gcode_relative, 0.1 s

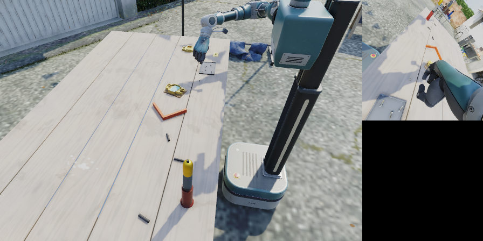R 427 -188 866, 8 -1 -100, 12 99 0, 5, tips 17 32 106, 18 62 108, 7 44 74, -10 40 66, -21 39 60. Base. Camera 310 1013 1538, 14 -71 -69, -98 -19 -1

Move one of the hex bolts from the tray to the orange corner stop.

G91 G1 X0.8 Y2.1 Z-2.6 A0.1 B0.9 C3.8 S5.2
